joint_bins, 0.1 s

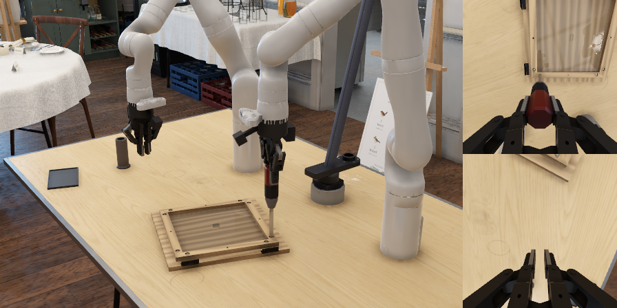R joints -34 24 -38 115 20 47 79, 418 -359 151, 0 0 -100, 100 8 0, 14. L joints 34 10 -7 117 1 53 -22, 305 119 207, 0 -1 -100, -34 -94 0, 32. Camera 1166 1222 821, -52 -77 -37, -83 56 -2

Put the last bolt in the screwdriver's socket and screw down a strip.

128 128 128 128 128 128 128 42 128 128 128 128 128 128 128 67
